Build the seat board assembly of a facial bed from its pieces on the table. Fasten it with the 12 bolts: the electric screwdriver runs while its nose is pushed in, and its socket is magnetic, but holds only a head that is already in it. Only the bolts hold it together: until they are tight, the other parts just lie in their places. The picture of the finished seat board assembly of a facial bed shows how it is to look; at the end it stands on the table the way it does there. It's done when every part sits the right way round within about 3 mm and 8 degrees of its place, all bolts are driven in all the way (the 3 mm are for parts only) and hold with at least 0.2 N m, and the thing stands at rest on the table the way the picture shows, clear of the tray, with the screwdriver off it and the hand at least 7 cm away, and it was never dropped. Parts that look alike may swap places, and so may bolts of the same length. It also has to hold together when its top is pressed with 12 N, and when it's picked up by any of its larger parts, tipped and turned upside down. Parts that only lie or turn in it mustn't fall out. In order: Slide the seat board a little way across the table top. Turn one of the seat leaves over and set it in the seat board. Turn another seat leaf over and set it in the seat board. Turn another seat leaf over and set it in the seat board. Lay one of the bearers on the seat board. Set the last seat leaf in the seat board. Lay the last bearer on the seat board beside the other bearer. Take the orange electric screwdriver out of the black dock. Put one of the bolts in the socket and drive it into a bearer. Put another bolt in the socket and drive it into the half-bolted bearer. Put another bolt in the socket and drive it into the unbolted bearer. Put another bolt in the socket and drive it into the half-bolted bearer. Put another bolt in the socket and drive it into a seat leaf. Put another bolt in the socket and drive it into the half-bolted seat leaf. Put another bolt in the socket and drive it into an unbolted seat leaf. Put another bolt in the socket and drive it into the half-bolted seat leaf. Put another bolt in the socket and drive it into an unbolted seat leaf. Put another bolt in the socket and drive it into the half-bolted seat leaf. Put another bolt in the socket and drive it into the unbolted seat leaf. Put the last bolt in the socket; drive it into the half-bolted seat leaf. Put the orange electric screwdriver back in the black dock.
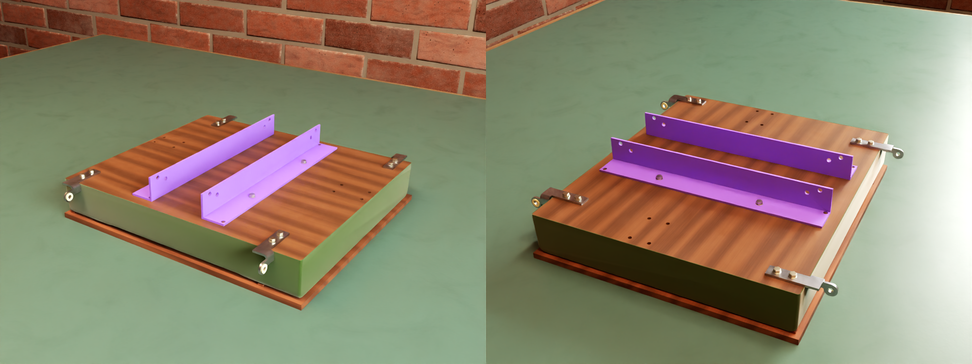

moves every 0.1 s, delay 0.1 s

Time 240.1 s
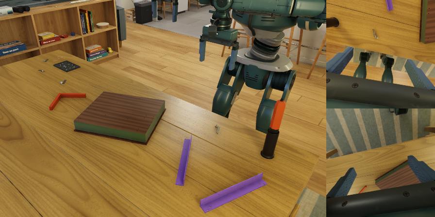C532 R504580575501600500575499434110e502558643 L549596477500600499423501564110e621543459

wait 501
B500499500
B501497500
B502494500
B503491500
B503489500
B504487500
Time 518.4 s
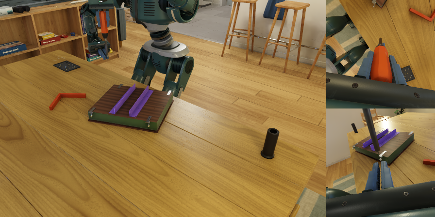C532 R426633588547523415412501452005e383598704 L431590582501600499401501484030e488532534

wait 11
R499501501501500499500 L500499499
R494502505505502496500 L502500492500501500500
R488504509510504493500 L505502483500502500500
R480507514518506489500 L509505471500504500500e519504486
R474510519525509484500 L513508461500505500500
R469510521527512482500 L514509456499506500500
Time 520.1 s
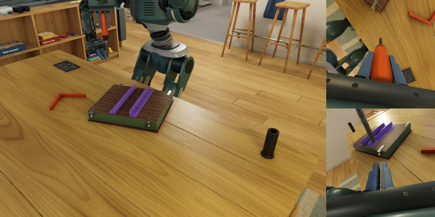C532 R421635592545531417411518458005e380590705 L433591575501600499401501488030e493533530

R467510523528515482500 L514509454499506500500
R466511525529517483500 L513509453500506500500
R466512525529519483500 L513508453500506500500
R465513525528521484500 L514508453500507500500
R465512526528522485500 L514508453499507500500e527510491
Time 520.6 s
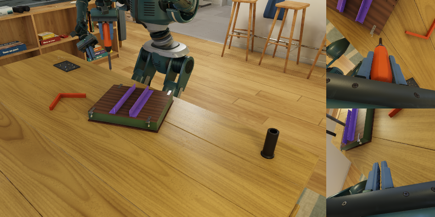C532 R404641605538559428418558504005e379572710 L440597550500600499400500499030e509541520

R465511526527524486500 L515508453499506500500
R464510526526525488500 L514507453500506500500
R465509526525526490500 L514508453500506499500
R465509526524528491504 L513510453500506499500
R465510526523530493500 L513510453499506500500e514507497
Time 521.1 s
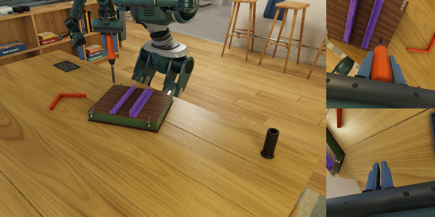C532 R385646620527582449450557565005e381567713 L448602524500600499401501511030e522547516

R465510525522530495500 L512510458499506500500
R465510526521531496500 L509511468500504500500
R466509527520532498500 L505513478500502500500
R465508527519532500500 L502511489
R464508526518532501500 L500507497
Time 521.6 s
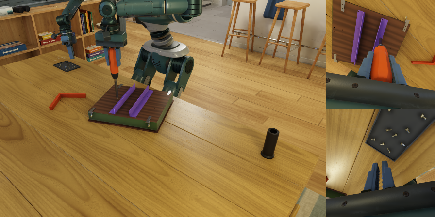C532 R366651635513596474504526597008e380567713 L453609504500600499402501520030e527552514

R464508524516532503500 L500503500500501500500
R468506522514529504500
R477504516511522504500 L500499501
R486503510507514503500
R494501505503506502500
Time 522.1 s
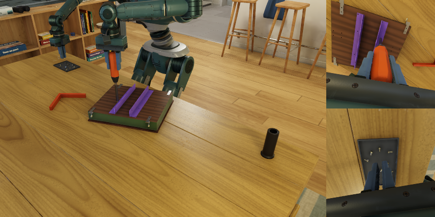C532 R350655647501600498554501584008e378570710 L453611503500600499402501521030e527553514

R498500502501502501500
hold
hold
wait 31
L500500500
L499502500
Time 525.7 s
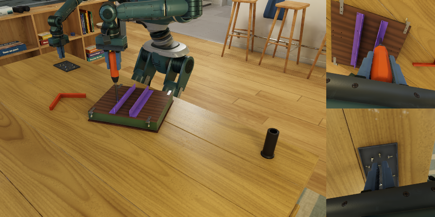C532 R348655648499600501559500581008e378571709 L453611503500600499402501521030e527553514

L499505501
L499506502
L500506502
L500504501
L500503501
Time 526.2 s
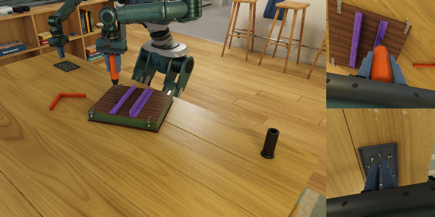C532 R348655648499600501559500581008e378571709 L453614503500600499402501521030e526554514

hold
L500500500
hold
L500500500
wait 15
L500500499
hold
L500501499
